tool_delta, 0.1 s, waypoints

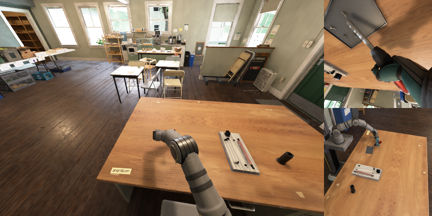R 154 646 537, 96 -8 27, -2 93 36, 0, tips 30 55 85, 17 30 60, 4 29 59. Base. Camera 732, 0 60 80, 100 0 0

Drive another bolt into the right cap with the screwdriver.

R503506499499500500500t497509495i502507483m500510487 B500501500
